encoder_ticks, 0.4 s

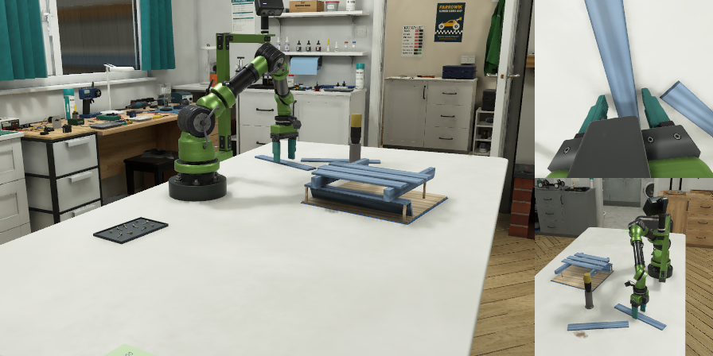R joints -56 52 42 85 -57 68 -66, 63 492 24, 1 0 -100, 42 91 0, 62. Camera 847 -1303 430, -42 88 -24, 90 43 0
1407,2645,2523,3011,1397,2821,1298,62

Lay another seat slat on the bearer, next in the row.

1403,2659,2516,3014,1393,2802,1310,62
